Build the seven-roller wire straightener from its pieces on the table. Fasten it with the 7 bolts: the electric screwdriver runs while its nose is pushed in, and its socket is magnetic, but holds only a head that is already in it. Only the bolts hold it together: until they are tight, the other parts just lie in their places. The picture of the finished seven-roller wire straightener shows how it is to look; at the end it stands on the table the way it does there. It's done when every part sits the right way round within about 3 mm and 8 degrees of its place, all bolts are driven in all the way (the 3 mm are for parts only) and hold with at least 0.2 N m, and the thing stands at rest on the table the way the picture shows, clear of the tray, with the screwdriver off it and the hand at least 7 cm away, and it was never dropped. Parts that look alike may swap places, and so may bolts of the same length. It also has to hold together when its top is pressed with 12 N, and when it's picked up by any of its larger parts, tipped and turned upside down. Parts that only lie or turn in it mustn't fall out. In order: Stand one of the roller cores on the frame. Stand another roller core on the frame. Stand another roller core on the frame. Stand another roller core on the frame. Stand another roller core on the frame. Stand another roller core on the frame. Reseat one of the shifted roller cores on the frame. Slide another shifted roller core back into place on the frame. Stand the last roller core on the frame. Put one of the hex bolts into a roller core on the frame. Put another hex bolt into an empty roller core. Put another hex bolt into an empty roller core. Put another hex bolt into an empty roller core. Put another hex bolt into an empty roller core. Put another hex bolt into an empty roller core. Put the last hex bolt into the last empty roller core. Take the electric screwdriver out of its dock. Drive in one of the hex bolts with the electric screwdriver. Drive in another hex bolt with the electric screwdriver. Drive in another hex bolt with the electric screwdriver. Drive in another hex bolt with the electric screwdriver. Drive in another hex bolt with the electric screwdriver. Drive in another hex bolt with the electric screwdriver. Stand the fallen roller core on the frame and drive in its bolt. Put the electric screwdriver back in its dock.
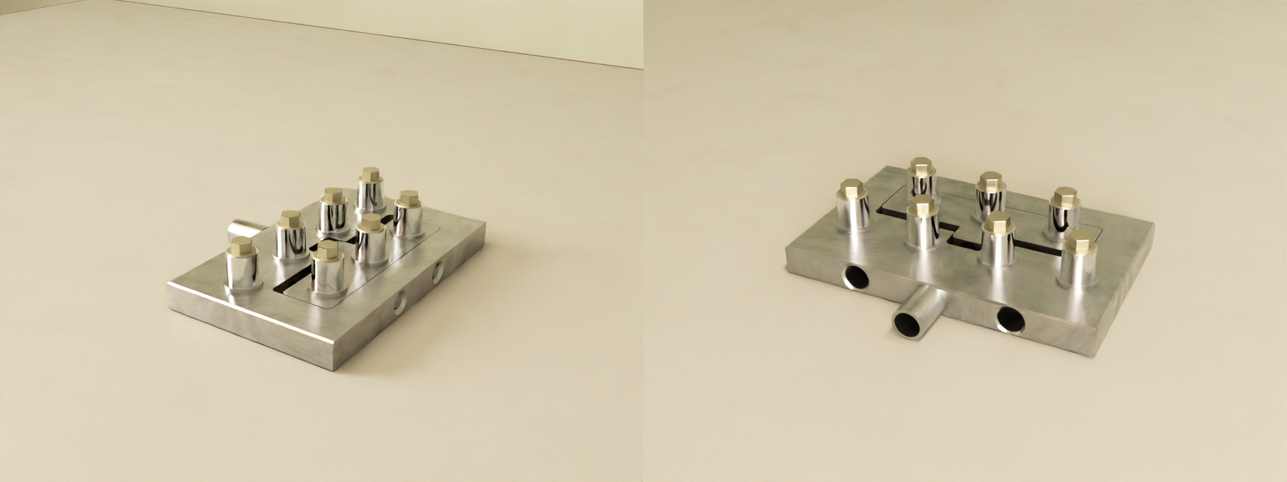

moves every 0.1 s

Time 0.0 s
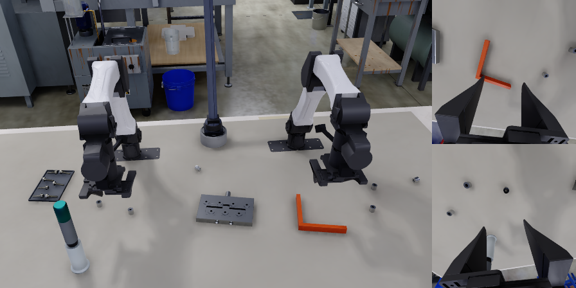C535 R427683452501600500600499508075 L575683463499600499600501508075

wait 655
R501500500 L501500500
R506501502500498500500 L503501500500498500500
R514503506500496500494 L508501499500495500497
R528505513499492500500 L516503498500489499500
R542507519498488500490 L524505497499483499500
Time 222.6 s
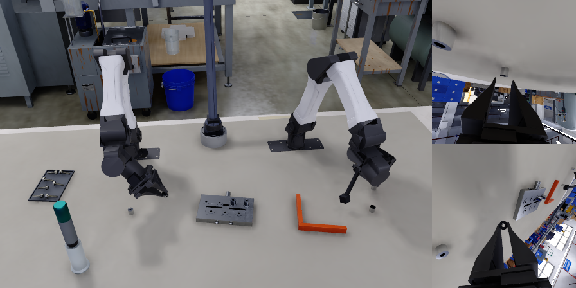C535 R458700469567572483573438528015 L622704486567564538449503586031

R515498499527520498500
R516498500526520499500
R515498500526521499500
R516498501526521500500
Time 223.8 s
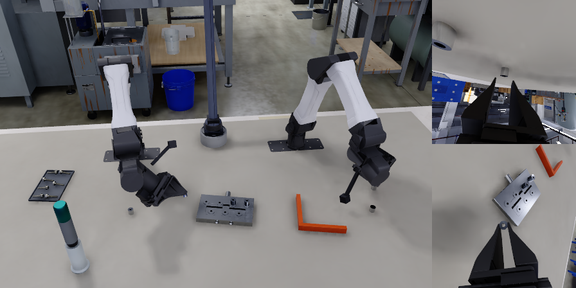C535 R473698468565576500564445446015 L622704486567564538449503586031

R516498500525522504500
R516498500525522505500
R516499500525522505500
R516499501525522505500
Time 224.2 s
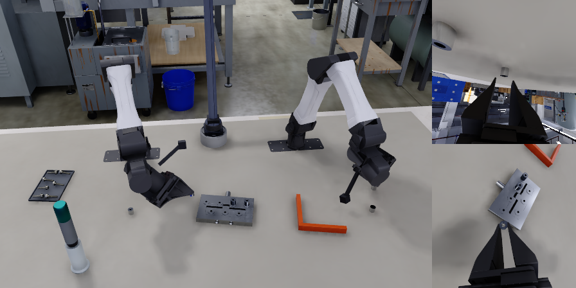C535 R478697468564577505553460425015 L622704486567564538449503586031

R517499501525522506500
R517499501525523506500
R517500501524522507500
R516502501523522507500
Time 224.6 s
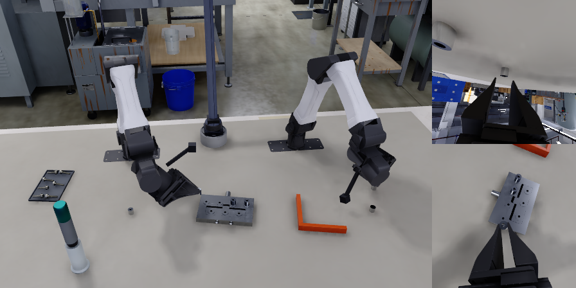C535 R484697469562578510540480411015 L622704486567564538449503586031

R514505500520520507500
R511510500517517506500
R507514498512513505500
R503516498
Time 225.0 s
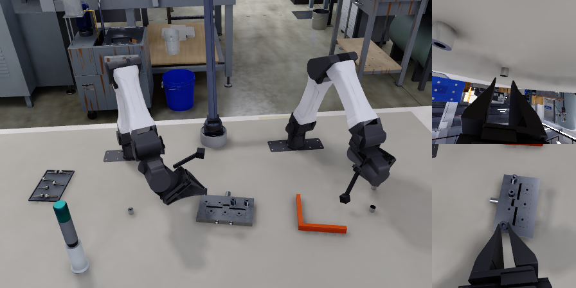C535 R488698470560579515526498404015 L622704486567564538449503586031

R501514497
R500509496501503501500
R501506496
hold
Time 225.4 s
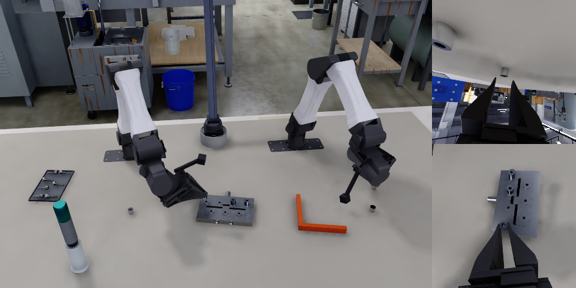C535 R488701470559579515523502403015 L622704486567564538449503586031

hold
hold
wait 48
R500503499
R500505499
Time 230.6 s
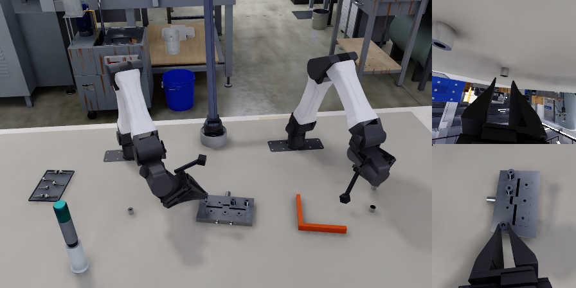C535 R488702470559579515523501403015 L622705486567564538449503586031

R500508499
R501510499
R501511499
R501511499
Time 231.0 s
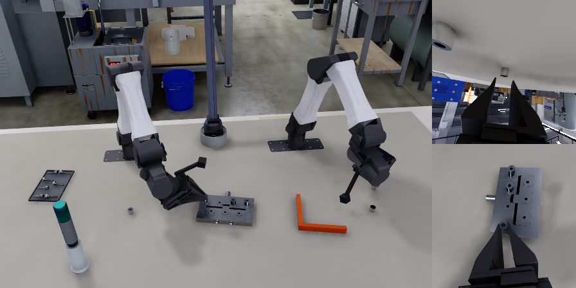C535 R488704470559579515523502403015 L622705486567564538449503586031

R501509498
R501507498
hold
hold
